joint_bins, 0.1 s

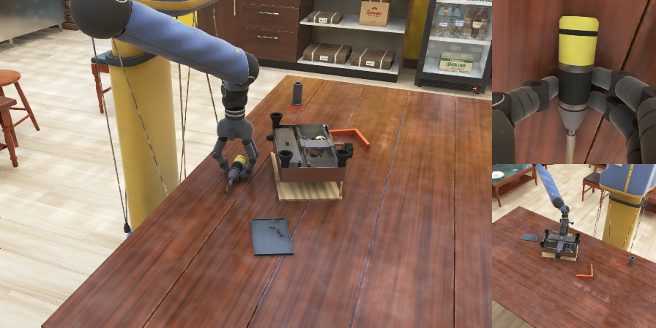R joints 43 65 -90 121 -58 -38 125, 400 -365 26, 0 1 -100, 99 15 0, 31, tips 0 -27 177, 15 27 178, -15 27 178. Torso joints 921. Base. Camera 874 -1565 757, -30 82 -48, 94 35 1

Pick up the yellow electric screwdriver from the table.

130 130 129 132 123 129 130 27 128 128 128 128 128 128 128 128 128 128 128 128 128
